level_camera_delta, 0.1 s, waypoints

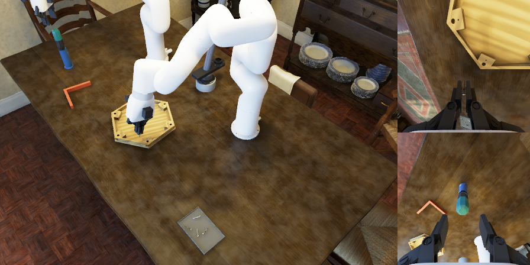R -700 799 1368, -1 100 0, 20 0 98, 56. L -231 945 813, -19 96 -22, 77 28 57, 6. Camera 1084, 0 77 64, 100 0 0

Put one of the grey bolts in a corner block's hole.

R500500500499500500500 L508499554493520494494
